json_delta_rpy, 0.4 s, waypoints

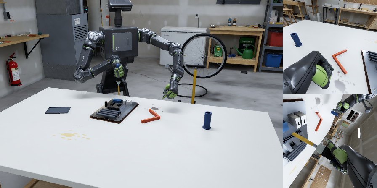R 458 -188 980, 61 -75 -25, 77 63 -4, 0, tips 65 97 78, 21 31 70, 5 29 60, -11 28 55, -27 37 70. L 637 95 858, -17 -61 -77, -98 15 10, 0, tips 21 -44 80, 17 -47 124, 6 -44 74, -10 -40 66, -22 -38 60. Base. Camera 1990 -643 1476, -86 37 -36, 39 92 0

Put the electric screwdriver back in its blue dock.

{"right": {"position": {"x": 0.7, "y": 0.1, "z": -0.1}, "rotation": {"roll": 0.3, "pitch": 0.1, "yaw": -0.1}, "grip": 0.01, "thumb": {"thumb_x": -0.8, "thumb_y": -0.8, "thumb_z": 1.8}, "index": {"index_x": 0.2, "index_y": -0.3, "index_z": -3.6}, "middle": {"middle_x": 0.0, "middle_y": 1.7, "middle_z": -1.4}, "ring": {"ring_x": 0.1, "ring_y": 0.5, "ring_z": -1.9}, "little": {"little_x": -0.1, "little_y": 0.5, "little_z": -2.7}}, "left": {"position": {"x": 0.7, "y": -0.2, "z": -0.4}, "rotation": {"roll": 0.0, "pitch": 0.1, "yaw": 0.0}, "thumb": {"thumb_x": 0.1, "thumb_y": 0.0, "thumb_z": -0.1}, "index": {"index_x": -0.5, "index_y": 0.1, "index_z": -0.1}, "middle": {"middle_x": 0.0, "middle_y": 0.1, "middle_z": 0.6}, "ring": {"ring_x": 0.0, "ring_y": 0.0, "ring_z": -0.1}, "little": {"little_x": 0.0, "little_y": 0.1, "little_z": 0.0}}, "base": {"forward": 75.4, "left": 73.7, "turn_left": 0.1}}
